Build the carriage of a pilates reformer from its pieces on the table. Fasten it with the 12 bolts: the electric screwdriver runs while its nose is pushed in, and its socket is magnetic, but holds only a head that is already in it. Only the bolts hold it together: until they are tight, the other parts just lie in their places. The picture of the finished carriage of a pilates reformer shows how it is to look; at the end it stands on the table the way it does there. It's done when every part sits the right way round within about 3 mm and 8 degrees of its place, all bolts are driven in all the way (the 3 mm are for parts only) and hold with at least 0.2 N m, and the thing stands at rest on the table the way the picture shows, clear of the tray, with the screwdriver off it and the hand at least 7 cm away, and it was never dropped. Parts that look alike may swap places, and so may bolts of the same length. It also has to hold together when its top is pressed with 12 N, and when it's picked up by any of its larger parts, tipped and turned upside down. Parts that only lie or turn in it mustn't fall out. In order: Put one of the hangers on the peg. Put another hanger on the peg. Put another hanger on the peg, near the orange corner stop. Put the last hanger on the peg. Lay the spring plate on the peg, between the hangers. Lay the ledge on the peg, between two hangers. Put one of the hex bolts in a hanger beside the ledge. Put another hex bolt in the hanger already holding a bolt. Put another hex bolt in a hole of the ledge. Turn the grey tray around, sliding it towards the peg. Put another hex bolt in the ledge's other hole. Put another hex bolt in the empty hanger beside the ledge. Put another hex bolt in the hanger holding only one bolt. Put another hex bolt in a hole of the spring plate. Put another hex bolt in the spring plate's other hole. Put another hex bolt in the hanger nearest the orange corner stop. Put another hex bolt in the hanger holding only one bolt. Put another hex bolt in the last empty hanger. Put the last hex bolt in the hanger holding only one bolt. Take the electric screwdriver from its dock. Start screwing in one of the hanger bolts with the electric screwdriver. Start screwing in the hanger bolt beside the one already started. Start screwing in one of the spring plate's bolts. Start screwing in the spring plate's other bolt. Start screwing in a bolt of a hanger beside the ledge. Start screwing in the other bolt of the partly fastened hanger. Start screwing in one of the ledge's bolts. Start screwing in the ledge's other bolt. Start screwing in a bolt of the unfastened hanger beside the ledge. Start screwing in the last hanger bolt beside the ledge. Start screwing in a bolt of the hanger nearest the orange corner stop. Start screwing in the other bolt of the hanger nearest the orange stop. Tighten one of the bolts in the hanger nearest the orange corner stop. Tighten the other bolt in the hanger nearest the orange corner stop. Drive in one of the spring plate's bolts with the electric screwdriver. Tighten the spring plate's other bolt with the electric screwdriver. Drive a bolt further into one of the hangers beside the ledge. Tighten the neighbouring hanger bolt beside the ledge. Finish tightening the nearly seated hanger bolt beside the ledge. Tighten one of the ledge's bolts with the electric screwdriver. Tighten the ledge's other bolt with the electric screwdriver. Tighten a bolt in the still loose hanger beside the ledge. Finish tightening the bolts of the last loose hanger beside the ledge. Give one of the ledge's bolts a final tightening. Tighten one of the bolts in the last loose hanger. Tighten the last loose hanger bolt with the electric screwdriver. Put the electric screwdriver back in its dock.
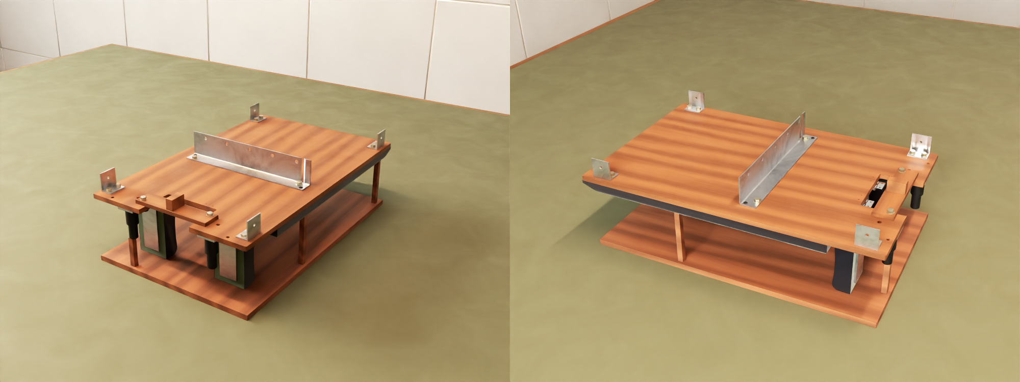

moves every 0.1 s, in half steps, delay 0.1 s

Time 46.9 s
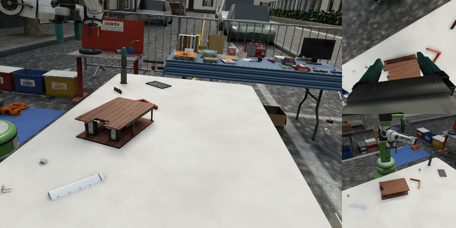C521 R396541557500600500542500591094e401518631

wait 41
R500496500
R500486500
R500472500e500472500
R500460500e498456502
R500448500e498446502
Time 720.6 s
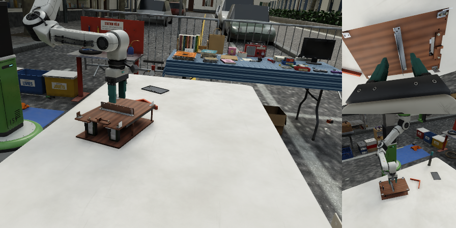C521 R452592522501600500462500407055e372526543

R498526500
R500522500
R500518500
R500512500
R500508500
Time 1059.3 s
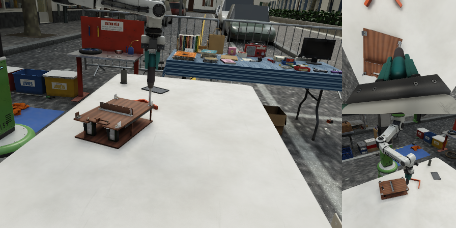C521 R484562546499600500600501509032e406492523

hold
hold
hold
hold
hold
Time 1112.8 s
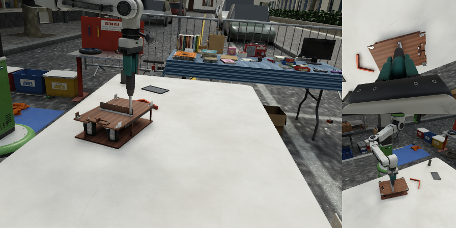C521 R466561513501600500458500409032e383495515

hold
hold
hold
R500502502
R498496500
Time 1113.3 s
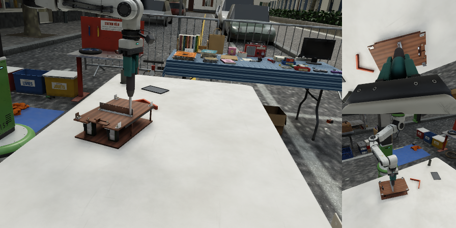C521 R466562513500600500458500409032e384495515

R498494500
R500498500
R500502500e502510502
R500508500
R500510500
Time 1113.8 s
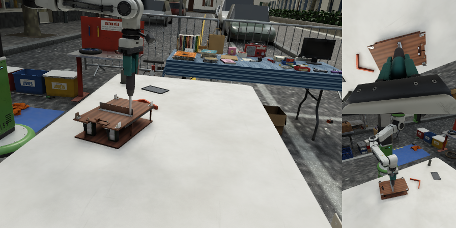C521 R466562513500600500458500409032e384496515

R500508500
hold
hold
R500502500
R500496500
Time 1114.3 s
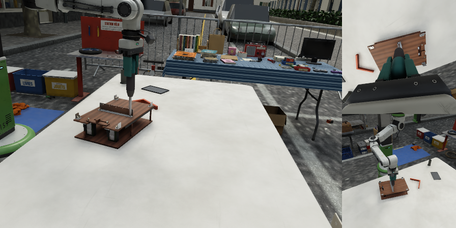C521 R466562513500600500458500409032e384497516

R500494500
R500498500
R500502500
R500508500
R500512502
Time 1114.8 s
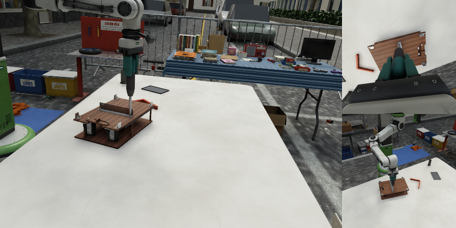C521 R466562513500600500458500409032e384496516

hold
hold
hold
R500502500
R500496500
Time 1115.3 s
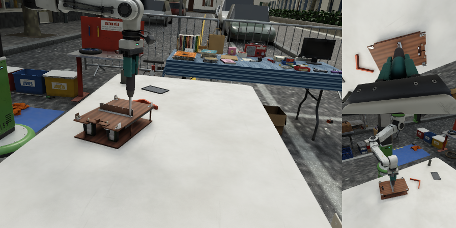C521 R466562513500600500458500409032e384497516

R500494500
hold
hold
hold
hold
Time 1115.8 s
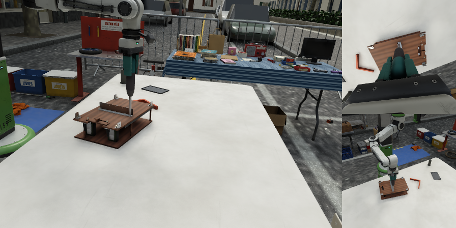C521 R466562513500600500458500409032e384496516

hold
hold
hold
hold
hold
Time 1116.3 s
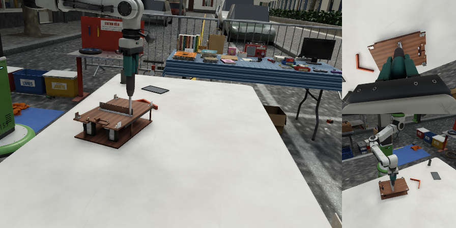C521 R466562513500600500458500409032e384496516

hold
hold
hold
hold
hold
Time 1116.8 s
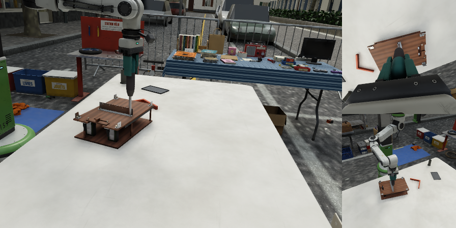C521 R466562513500600500458500409032e384496516

hold
hold
hold
hold
hold
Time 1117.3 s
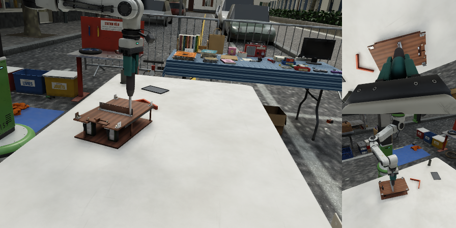C521 R466562513500600500458500409032e384496516

hold
hold
hold
hold
hold
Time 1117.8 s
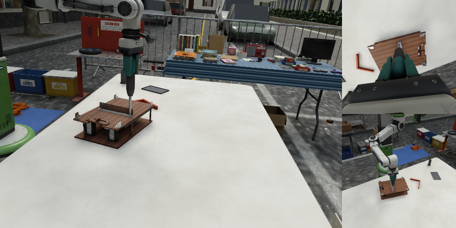C521 R466562513500600500458500409032e384496516

hold
hold
hold
hold
hold
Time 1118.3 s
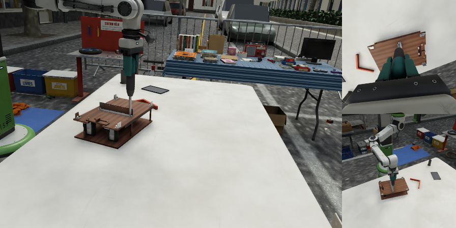C521 R466562513500600500458500409032e384496516

hold
hold
hold
hold
hold
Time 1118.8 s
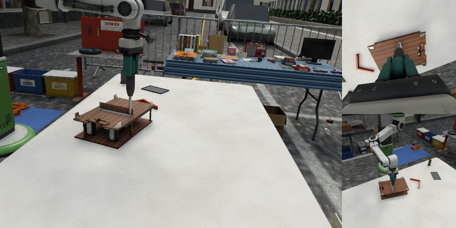C521 R466562513500600500458500409032e384496516

hold
hold
hold
hold
hold
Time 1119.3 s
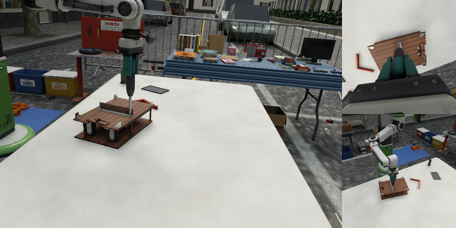C521 R466562513500600500458500409032e384496516

hold
hold
hold
hold
hold
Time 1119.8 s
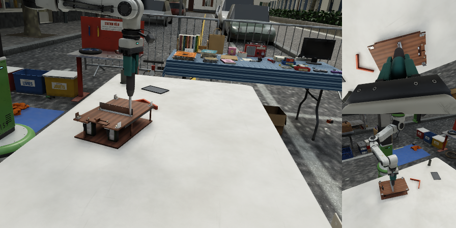C521 R466562513500600500458500409032e384496516

hold
hold
hold
hold
hold
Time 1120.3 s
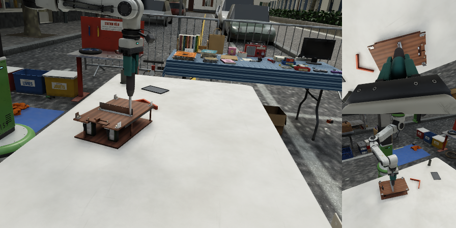C521 R466562513500600500458500409032e384496516

hold
hold
hold
hold
hold
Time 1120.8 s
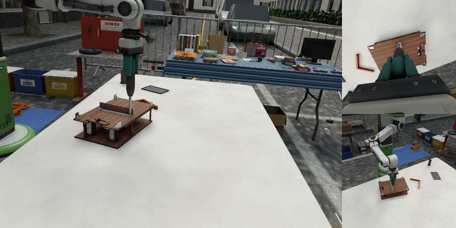C521 R466562513500600500458500409032e384496516

hold
hold
hold
hold
hold
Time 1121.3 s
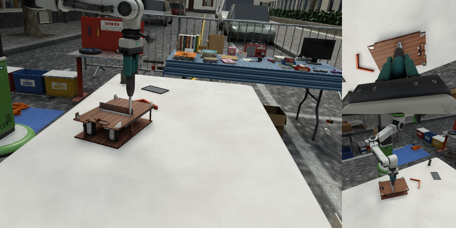C521 R466562513500600500458500409032e384496516

hold
hold
hold
hold
R500498500
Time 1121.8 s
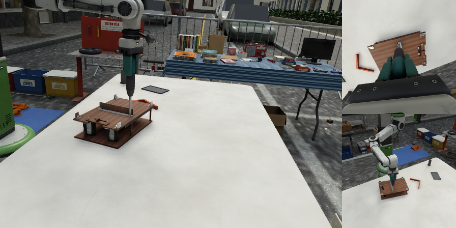C521 R466562513500600500458500409032e384496516

R500494500
R500488500
R502482500
R502472500
R500468498
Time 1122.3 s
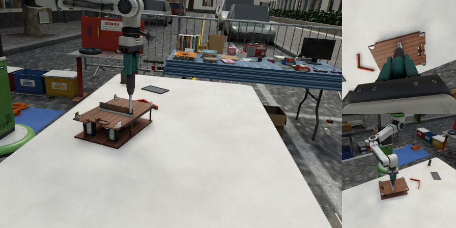C521 R466559513500600500458500409032e384495515

R497462493
R495458493500502500500
R495462491500512500500
R496470487500524500500
R496484479502536500500
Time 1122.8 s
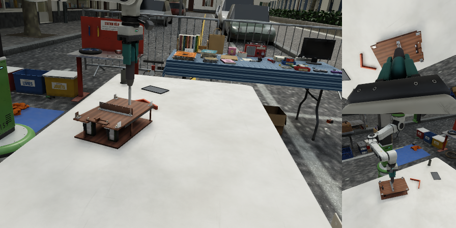C521 R466550512501600499452500412032e383490514

R495496473500548500500
R493504468500556500500
R492506466500560500500
R492506466500562500500
R492508466500562500500
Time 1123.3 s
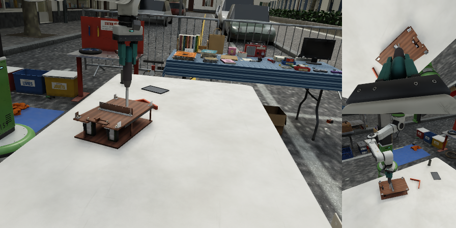C521 R464550503500600500416500445032e382490514

R492510466500562500500
R492510466498562500500
R492508466498560500500
R492506466500560500500
R491508468500558500500
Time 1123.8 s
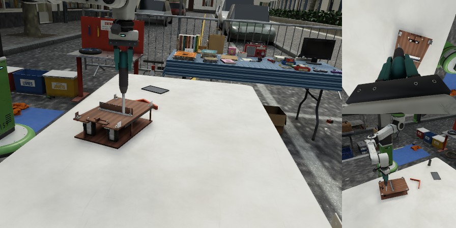C521 R462553495500600499400500494032e381492514

R493508470500556500500
R494506475500546500500
R497502483500532500500
R497500491500518500500
hold
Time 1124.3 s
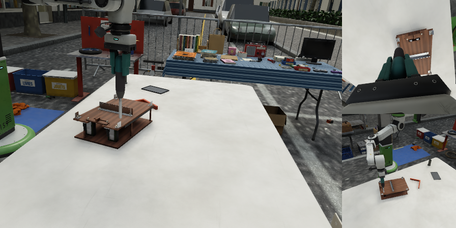C521 R460556488500600500408500539032e382493514

hold
hold
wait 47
R501498496
R503498480507500507500
R508500465514500515500
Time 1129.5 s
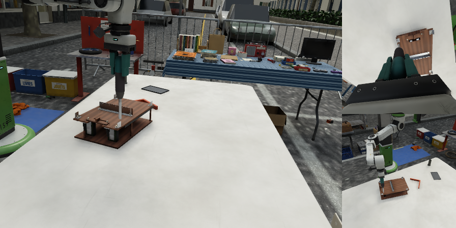C521 R460556487500600500409500542032e382493515

R516506468513500517500
R518512477512500514500
R515514486508500510500
R507514495
R500510498500500502500
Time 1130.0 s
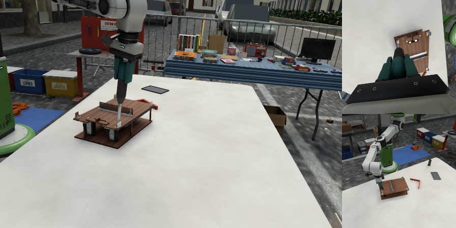C521 R464559480487598512410483541032e405491522

R498506500
R500502500
R500500500
R500500500
hold
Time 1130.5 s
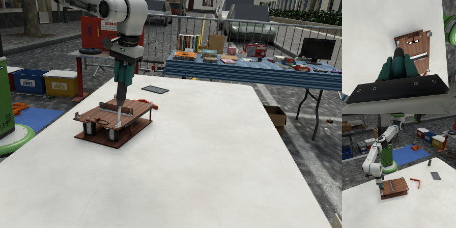C521 R464561480487598512410483541032e407492524

hold
hold
hold
hold
hold
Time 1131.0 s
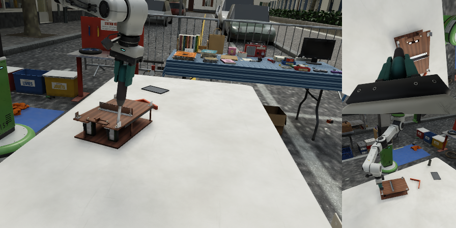C521 R464561480487598512410483541032e407492524

hold
R495498505495500495500
R488496512492500490500
R481496515490500488500
R481496517490500488500
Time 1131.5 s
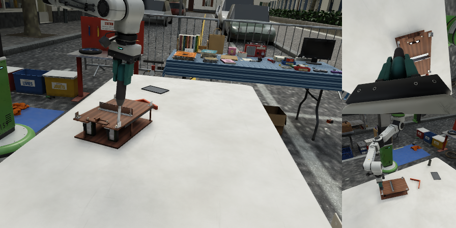C521 R463561481490599508410488541032e399493520

R479498517490500488500
R479500517492500488500
R486500512
hold
R500496502
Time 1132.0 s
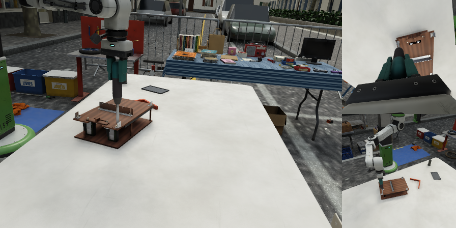C521 R458560485501600500409501542032e381495515

R500492502
R500492500e500504500
hold
R502496498
R504494499
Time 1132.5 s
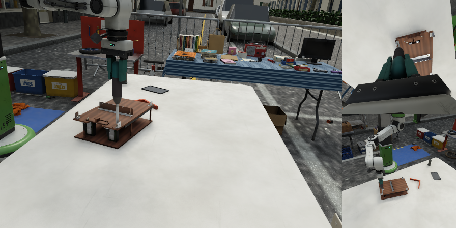C521 R458560485500600500409500542032e381496515

R504498499
hold
R500500500
R500500500
R500500500
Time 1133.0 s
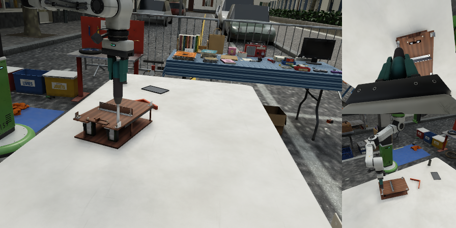C521 R459560485500600500409500542032e382496515

R500500500
hold
hold
hold
hold
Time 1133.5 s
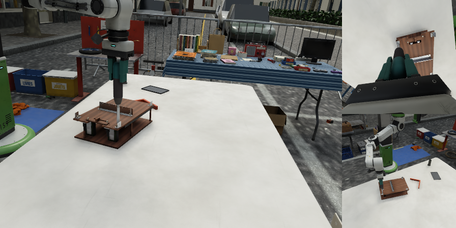C521 R459560485500600500409500542032e382496515

hold
hold
R500498502500498500500
R500498502500470500500
R500500502500432500500
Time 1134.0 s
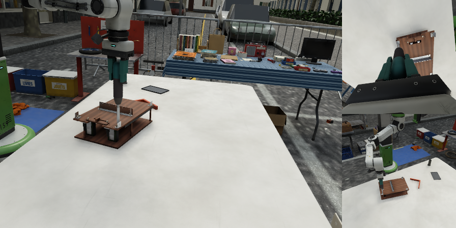C521 R459560485500600500408500539032e382496515

R500500500500412500500
R498500500500412500500
R498498498500470500500
R500498500500544500500
R500498500500584502500
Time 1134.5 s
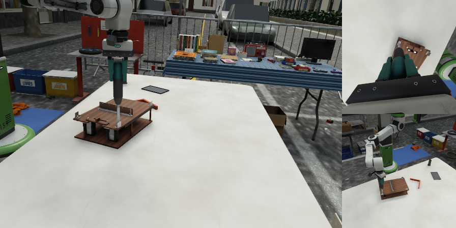C521 R459560485501600500400501491032e382495515

R500498502500590502500
R500496502500562500500
R500494502500526500500
R498494502500536500500
R498494502500566500500
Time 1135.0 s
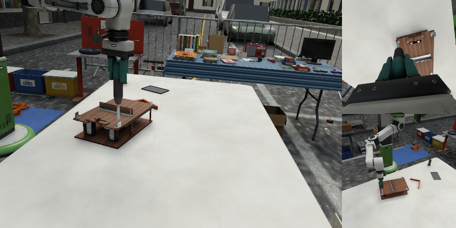C521 R459560485500600500410500543032e382495515

R498498500500556500500
R498502498
R500502498500472500500
R500498498500434500500
R502496500500442500500
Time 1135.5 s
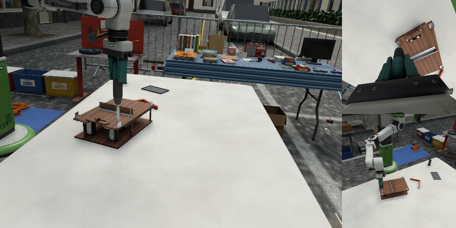C521 R459560485500600500419500558032e382496515

R502494502500478500500
R502494502500526500500
R500496502500566500500
R500500502500558500500e500512502
R498502500500522500500
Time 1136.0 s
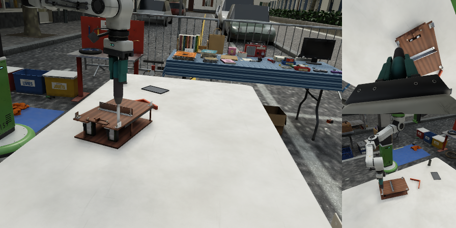C521 R459560485500600500422500562032e382495515

R500500500500472500500
R498500500500434500500
R498498500500444500500
R498498500500476500500
hold
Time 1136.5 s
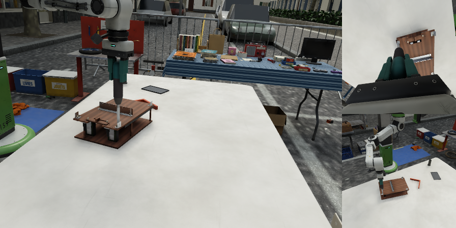C521 R459561485500600500410500544032e382496515

hold
hold
hold
hold
R500500500500480500500
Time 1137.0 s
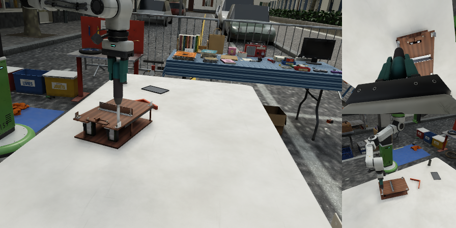C521 R459561485500600500409500542032e382496515

R502500500500442500500
R502500500500416502500
R502500500500408502500
R500500502
R497500504502524500500
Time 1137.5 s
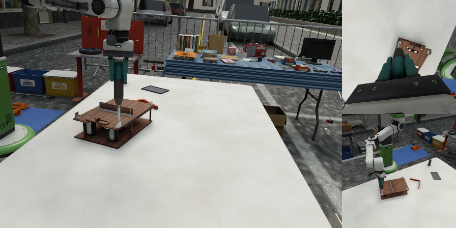C521 R460561485500600499401500489032e382495515

R497500504502576500500
R495500503502592500500
R496498501502572502500
R496496499502534502500
R498496498502530500500
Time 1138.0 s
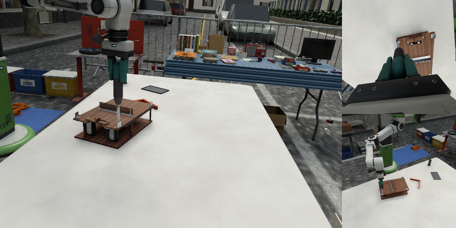C521 R459560485500600499409500541032e381495515

R498496498500558500500
R500498500500562500500
R502500502500534500500
R502502502500488500500
R502502502500442500500
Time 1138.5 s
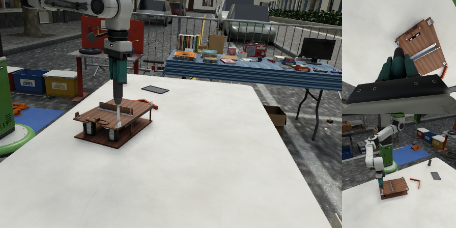C521 R459560485500600500429500571032e382496515

R500500502500436500500
R500496502502466500500
R498494500502512500500
R498494500500556500500
R498498500498562500500e497510504
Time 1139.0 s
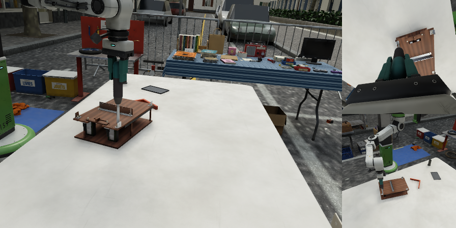C521 R459560485500600500415500553032e382495515

R500502500500534500500
R502502500500488500500
R502500500500444500500
R502500500500438500500
R500500500500466500500
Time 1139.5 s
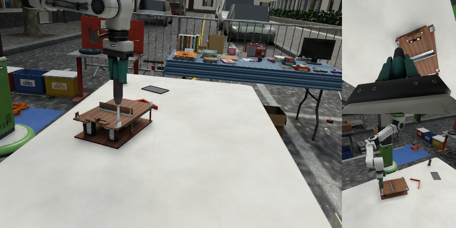C521 R459560485500600500413500550032e382496515

hold
hold
hold
hold
hold
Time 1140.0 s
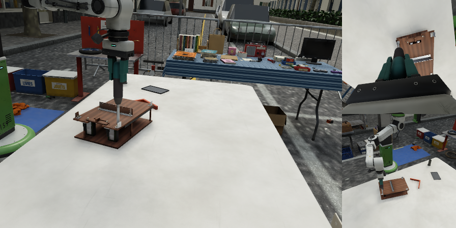C521 R459560485500600499409500542032e382496515

hold
hold
hold
hold
hold
